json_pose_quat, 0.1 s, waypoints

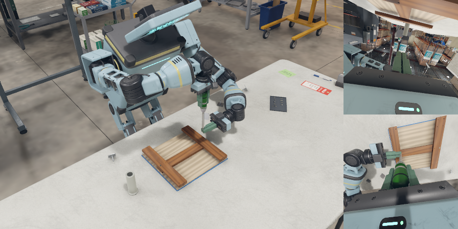R 479 26 300, 0 0 -100, 5 -100 0, 31. L 481 35 134, -12 -99 -9, 99 -12 0, 2. Base. Camera 1340 -779 1122, -65 47 -60, 61 79 -4
{"right": {"position": [0.479, 0.026, 0.300], "rotation": [0.002, -1.000, -0.026, 0.000], "gripper": 0.031}, "left": {"position": [0.481, 0.035, 0.134], "rotation": [0.448, 0.553, 0.489, -0.504], "gripper": 0.002}, "base": [0.000, 0.000, 0.000]}

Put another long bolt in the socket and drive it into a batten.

{"right": {"position": [0.479, 0.027, 0.296], "rotation": [0.003, -0.991, -0.133, 0.000], "gripper": 0.000}, "left": {"position": [0.481, 0.036, 0.134], "gripper": 0.000}}
